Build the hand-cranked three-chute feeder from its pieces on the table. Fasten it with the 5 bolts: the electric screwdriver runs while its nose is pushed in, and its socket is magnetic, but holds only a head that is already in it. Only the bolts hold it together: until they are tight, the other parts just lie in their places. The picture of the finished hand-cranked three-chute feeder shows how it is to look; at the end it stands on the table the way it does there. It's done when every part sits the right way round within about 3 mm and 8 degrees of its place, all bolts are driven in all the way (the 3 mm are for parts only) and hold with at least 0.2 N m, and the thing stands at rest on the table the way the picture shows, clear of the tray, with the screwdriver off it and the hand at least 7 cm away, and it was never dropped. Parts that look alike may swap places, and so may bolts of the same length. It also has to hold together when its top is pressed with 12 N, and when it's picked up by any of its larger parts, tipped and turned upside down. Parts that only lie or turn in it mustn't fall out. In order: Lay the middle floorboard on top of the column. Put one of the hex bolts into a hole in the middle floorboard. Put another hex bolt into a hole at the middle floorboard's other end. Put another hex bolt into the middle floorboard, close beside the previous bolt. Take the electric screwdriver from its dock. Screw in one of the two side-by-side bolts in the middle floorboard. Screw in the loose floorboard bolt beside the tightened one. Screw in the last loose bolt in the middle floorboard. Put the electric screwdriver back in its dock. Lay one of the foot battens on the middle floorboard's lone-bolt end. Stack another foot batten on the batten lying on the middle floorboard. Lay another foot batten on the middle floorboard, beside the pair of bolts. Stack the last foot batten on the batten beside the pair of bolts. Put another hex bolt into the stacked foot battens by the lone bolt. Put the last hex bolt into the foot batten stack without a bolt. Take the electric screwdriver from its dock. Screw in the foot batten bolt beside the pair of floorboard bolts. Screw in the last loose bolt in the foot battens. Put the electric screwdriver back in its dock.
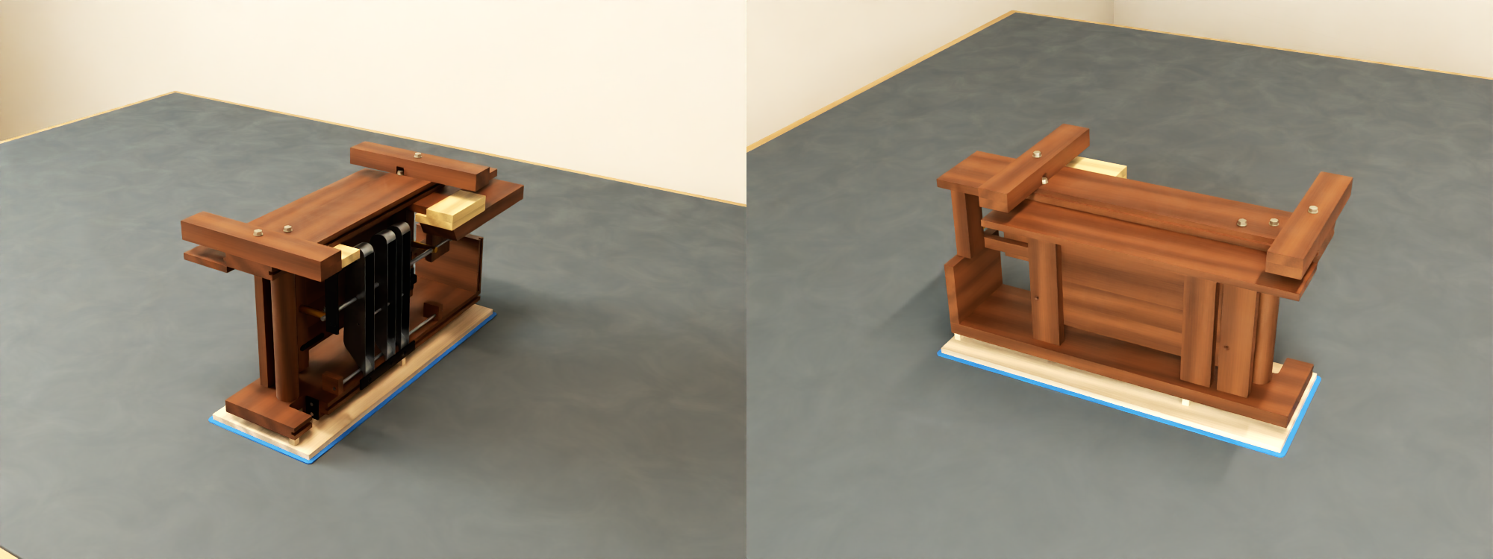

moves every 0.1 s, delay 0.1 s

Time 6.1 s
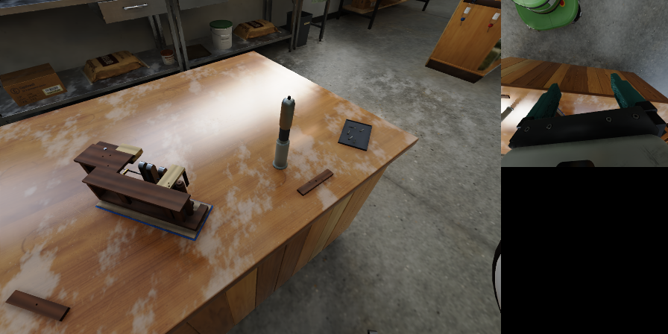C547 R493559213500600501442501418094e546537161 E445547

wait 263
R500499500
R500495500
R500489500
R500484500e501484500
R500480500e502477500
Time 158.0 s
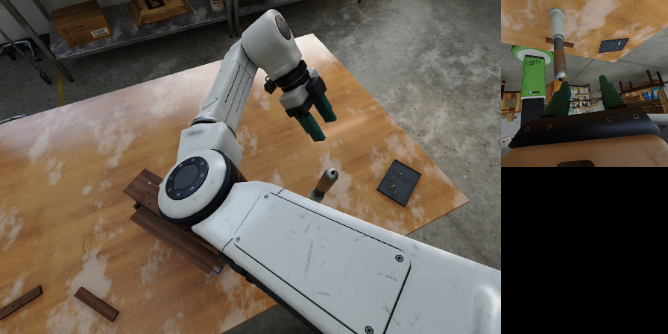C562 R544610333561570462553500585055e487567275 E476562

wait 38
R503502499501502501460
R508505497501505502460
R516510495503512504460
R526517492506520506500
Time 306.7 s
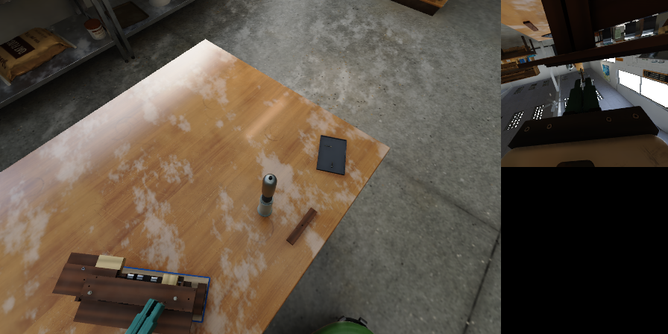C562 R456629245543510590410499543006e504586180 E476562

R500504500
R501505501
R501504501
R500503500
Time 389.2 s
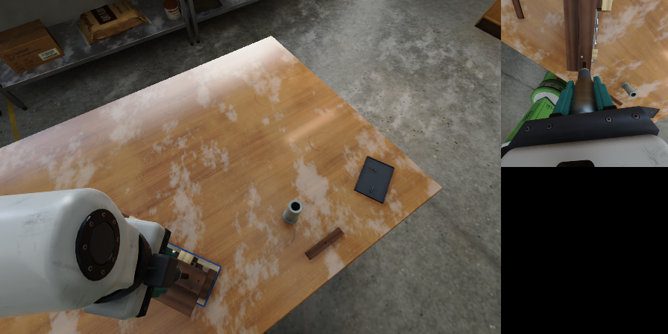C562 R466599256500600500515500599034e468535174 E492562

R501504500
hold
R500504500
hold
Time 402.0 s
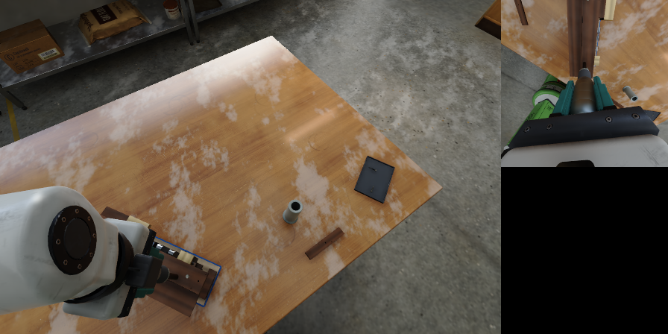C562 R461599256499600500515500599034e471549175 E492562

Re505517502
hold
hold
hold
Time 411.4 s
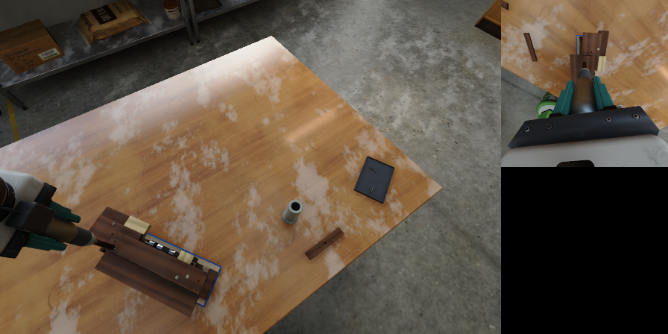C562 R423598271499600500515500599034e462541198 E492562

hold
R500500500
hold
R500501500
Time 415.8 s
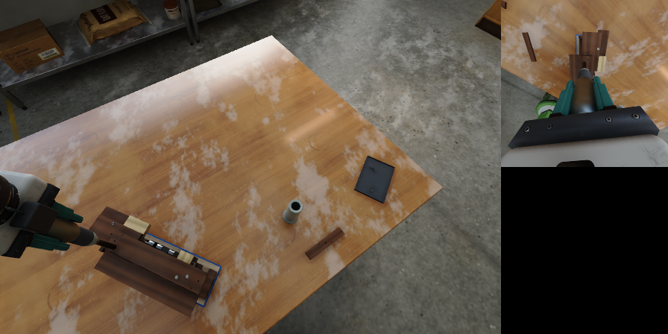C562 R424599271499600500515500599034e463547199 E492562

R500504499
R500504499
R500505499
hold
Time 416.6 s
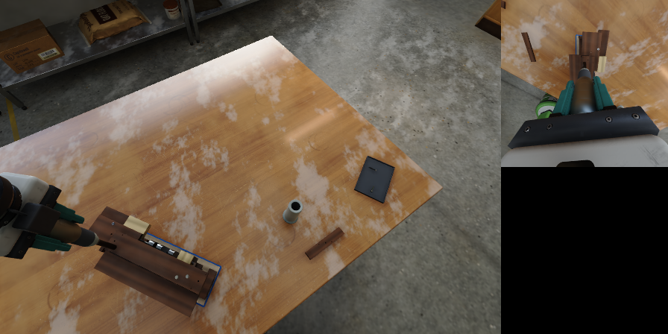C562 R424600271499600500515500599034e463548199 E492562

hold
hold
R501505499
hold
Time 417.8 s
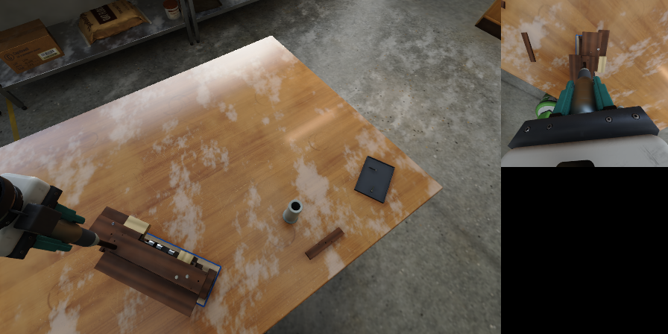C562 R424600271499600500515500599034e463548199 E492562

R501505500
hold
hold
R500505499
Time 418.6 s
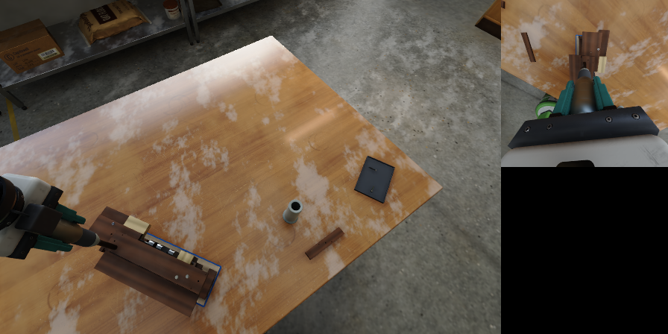C562 R424600271499600500515500599034e463548199 E492562

hold
R501506499
hold
R500505499
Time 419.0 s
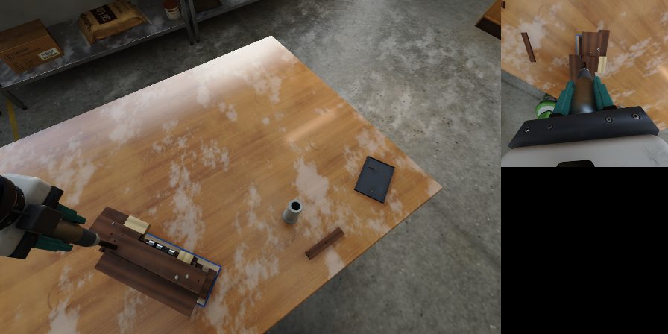C562 R424601271499600500515500599034e463549199 E492562

hold
hold
hold
R501505500
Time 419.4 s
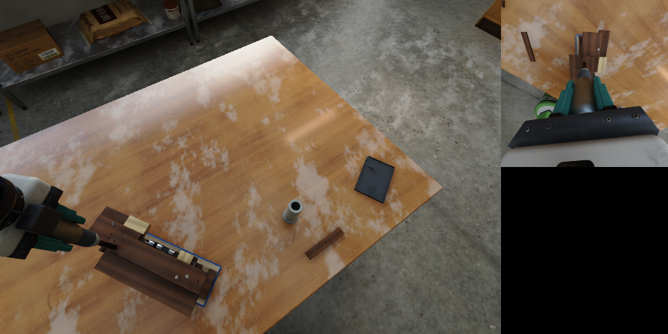C562 R424601271499600500515500599034e463549199 E492562

hold
hold
hold
Re522567524
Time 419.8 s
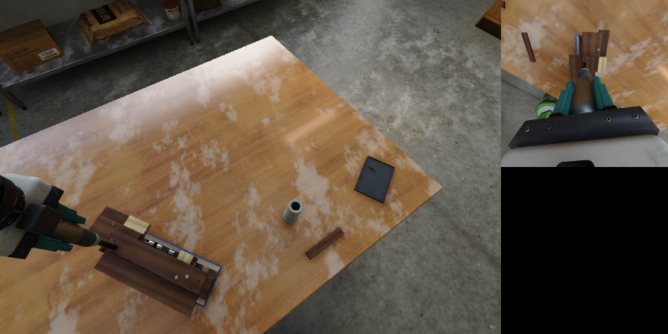C562 R424601271499600500515500599034e463549199 E492562

hold
hold
hold
hold
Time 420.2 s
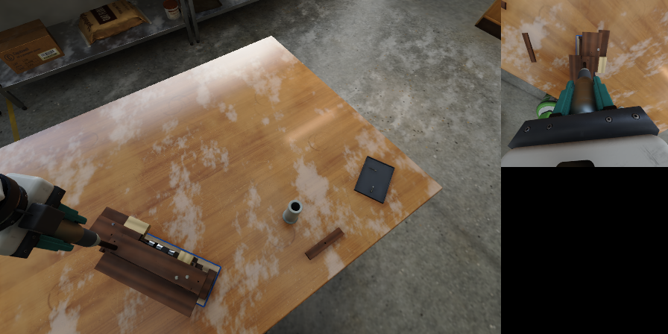C561 R424601271498600500516500599034e468565205 E492562

hold
hold
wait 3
R500504500
R500497500e497493498
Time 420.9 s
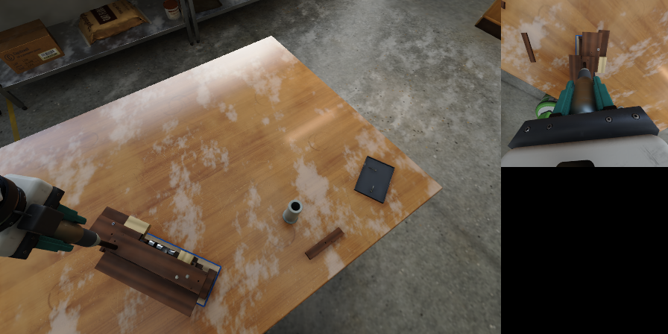C562 R424601271499600500515500599034e468565205 E492562

R501489500e494485496
R503482500500501500500e492480494
R507477501500502500500e492478494
R512481503500505500500e494481494
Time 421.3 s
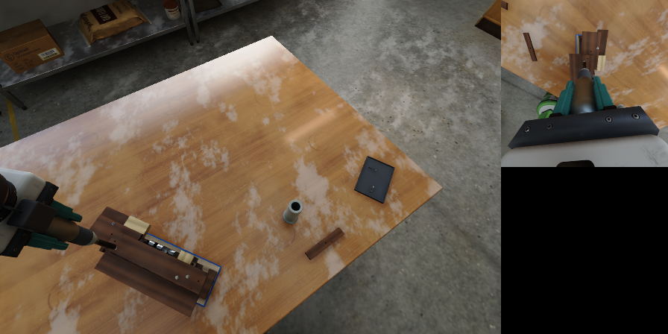C562 R424597271499600500516501599034e466560203 E492562

R518489505500507499500e496484494
R523495507500510499500e496486492
R528498507500512500500e496485490
R535500509500515500500e497484491
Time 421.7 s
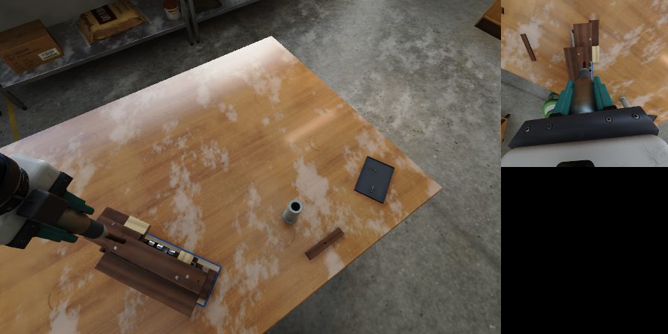C562 R431592273499600500526500597034e464553200 E492562

R539500510500516500500e496480493
R542502511500518500500e496479496
R544503511500519499500e497488501
R545503512500519499500
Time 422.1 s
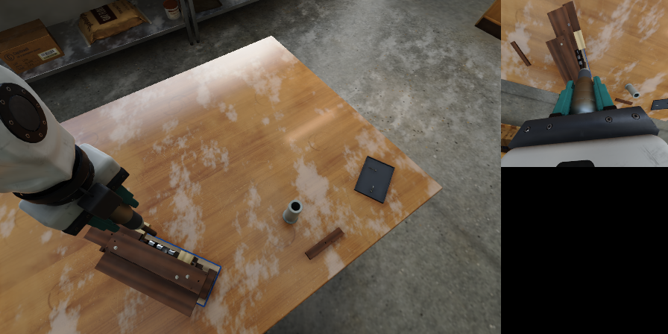C562 R449593278498600500551501586034e463546197 E492562

R544504513500519499500
R540503512500517500500
R535502510500515500500
R533503510500514500500e499501512
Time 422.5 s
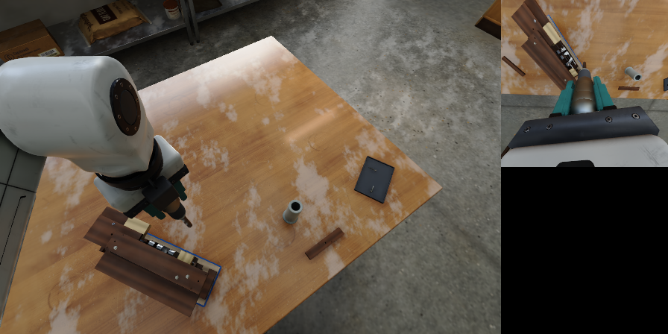C562 R465595283499600500569501572034e462546201 E492562

R533504510500514500500
R533505510500514500500
R532505510500514499500
R532504510500514499500
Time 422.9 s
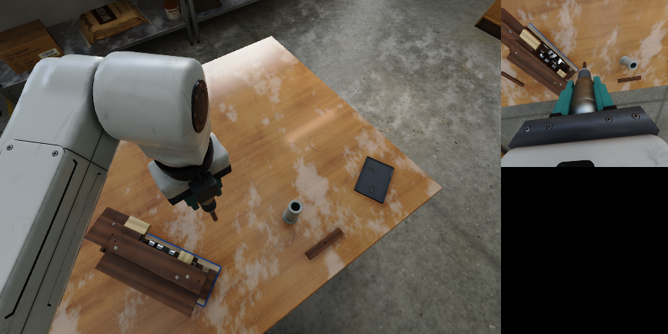C562 R481598288499600500584501554034e462548207 E492562

R533504509500513500500
R533504509500513500500
R533504509500514500500
R533504509500514500500
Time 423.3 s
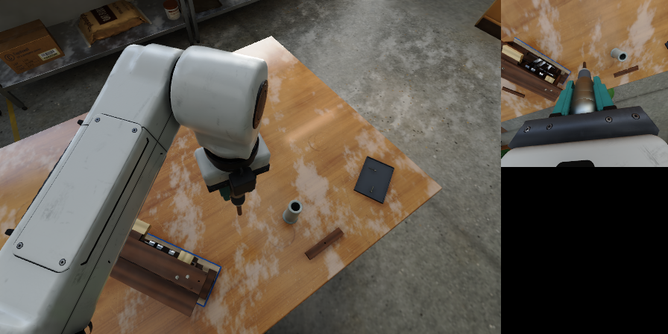C562 R495600292499600500593501536034e462550215 E492562

R534504508500514500500e502501524
R534505508500514499500
R533505509500513499500
R532505508500513500500
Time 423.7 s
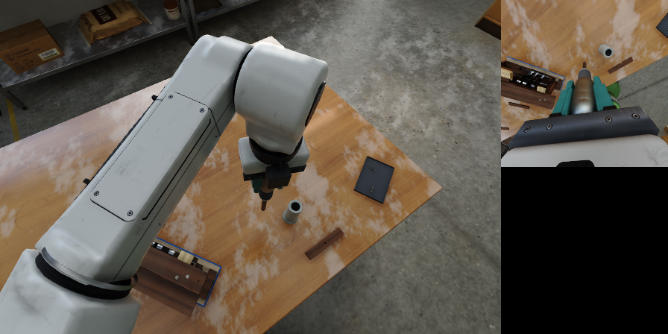C562 R510602295500600500599500516034e464551226 E492562

R532504507500514500500
R533504508501514500500
R531504508501513500500
R526505507500511500500
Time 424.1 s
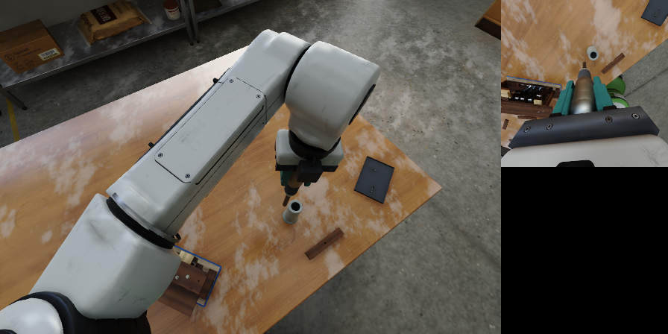C562 R522605298500600501600500498034e466553237 E492562

R520506505500508499500
R514511502500505499500
R508515500500503500500
R503514500
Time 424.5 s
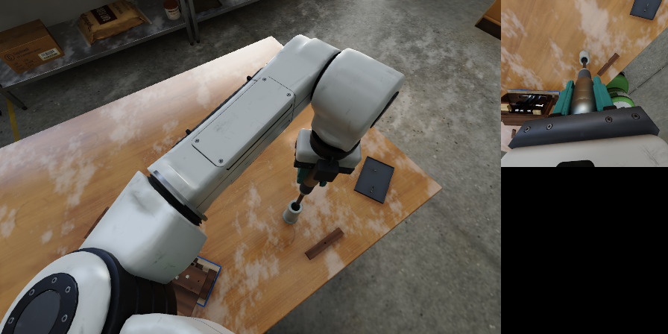C562 R531609301500600501599500485034e470555245 E492562

R501509500
R500504500
hold
hold
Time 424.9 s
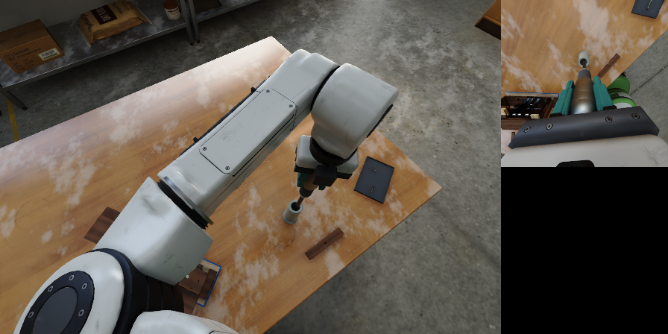C562 R532613301500600501599500484034e471558245 E492562

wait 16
R500500500
R499505500
R498510500
R498515500
R499518500
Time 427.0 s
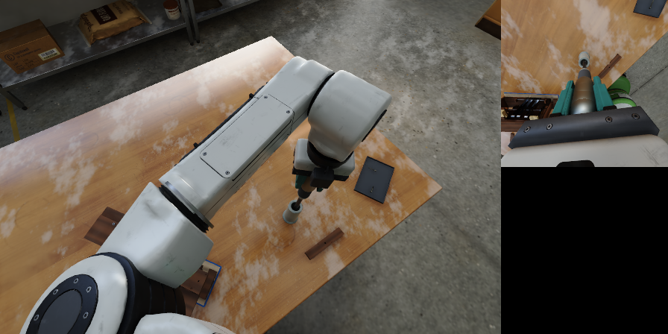C562 R531616301500600501599500484034e471559244 E492562

R499523500
R500527500
R500528500
R500527500
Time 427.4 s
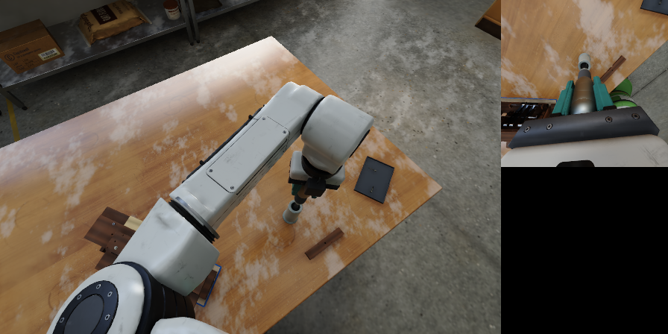C562 R531627301500600501599500484034e472563242 E492562

R500522499
R500516500
R500510500
R500507500
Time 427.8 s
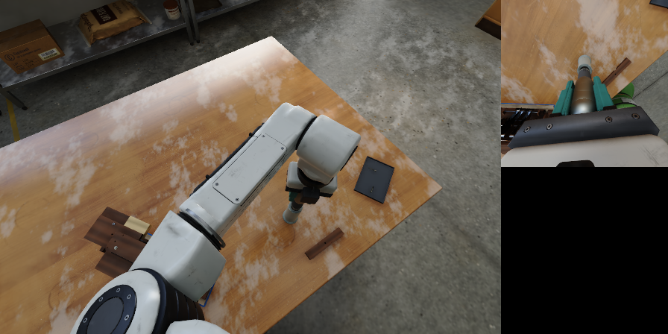C562 R531637301500600501599500484034e474568241 E492562

R500504500
R500502500
hold
hold
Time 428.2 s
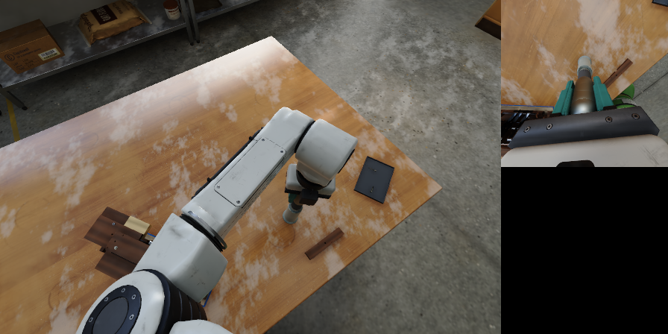C562 R531639301500600501599500484034e475569241 E492562

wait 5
R500500499500500500516
hold
hold
hold
hold
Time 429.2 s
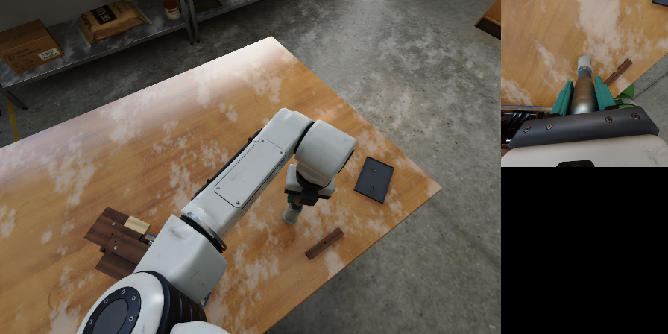C562 R531639301500600501599500484043e475569240 E492562

hold
R501499500
R501493501
R500484501
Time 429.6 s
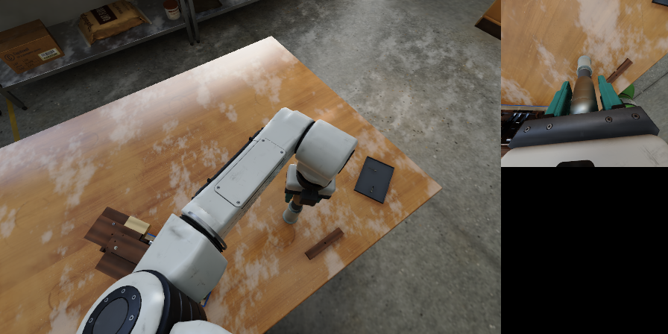C562 R531638301500600501599500484050e475569240 E492562

R500469500
R500456500
R501449500
R501450500
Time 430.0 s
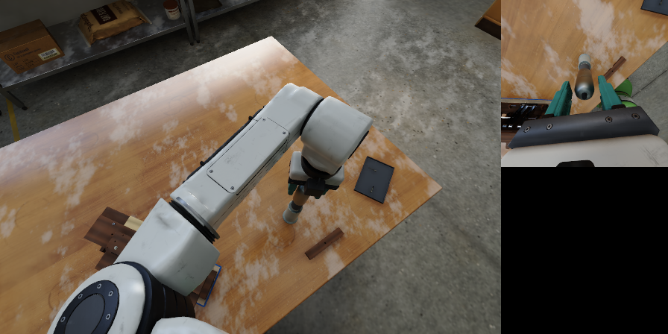C562 R531624301500600501599500484050e472564242 E492562

R501461500
R500474500
R500487500
hold
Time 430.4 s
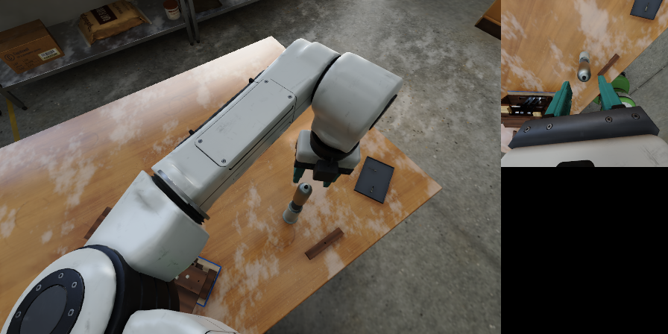C562 R531609301500600501599500484050e470556245 E492562

hold
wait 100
E505501
E524505
E553512
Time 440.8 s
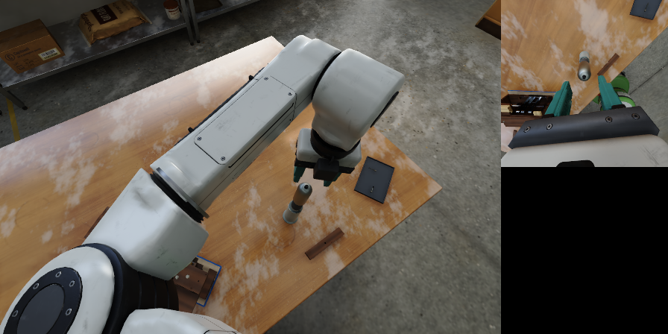C562 R531609301500600501599500484050e470555245 E492562

E581518
E593520
E583518
E555512
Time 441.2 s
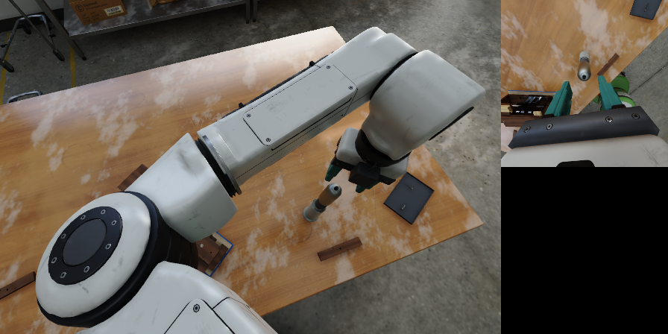C565 R546608293500600501592500461050e474554253 E506565

hold
hold
hold
hold
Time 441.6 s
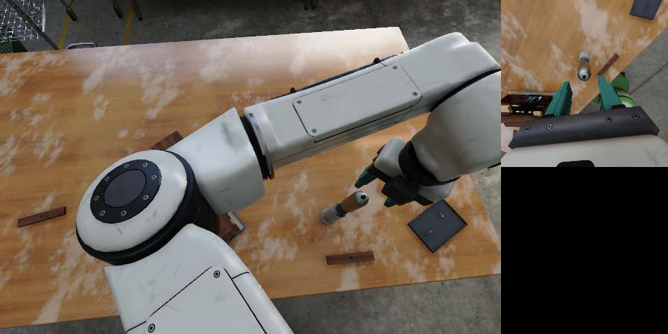C568 R559607281501600501580500440050e479553260 E520568

hold
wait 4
B501498500
B503493500
B507485500
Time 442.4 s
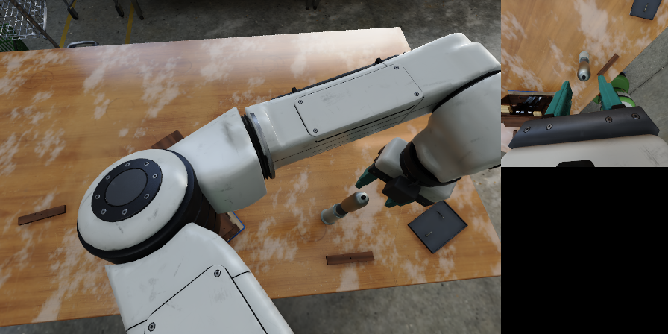C568 R559607281501600501580500440050e479553260 E520568

B511476500
B515467500
B518460499
B521455499
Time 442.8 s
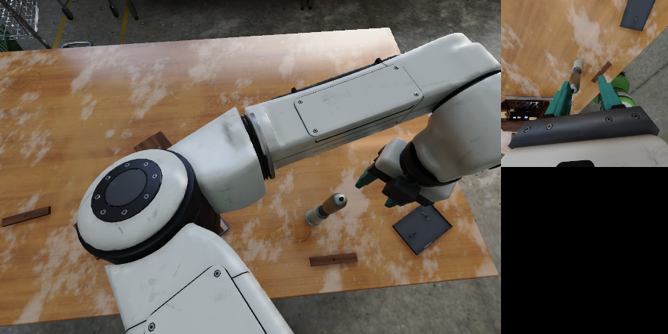C568 R559607281501600501580500440050e476553260 E520568

B524449500
B526444500
B527441499
B527440499
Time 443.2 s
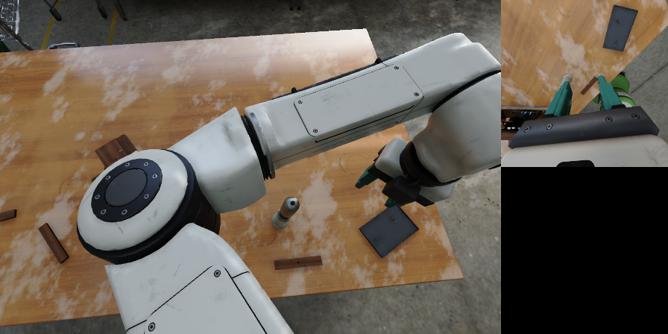C568 R559607281501600501580500440050e475553260 E520568

B527440500
B527441500
B526443499
B525447499
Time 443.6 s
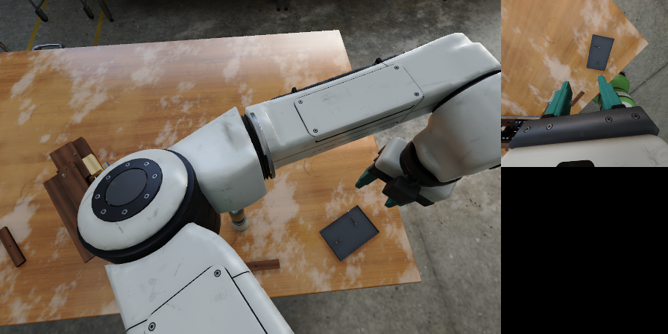C568 R559607281500600501580500440050e475553260 E520568

B523452500
B519458500
B516465499
B512472499
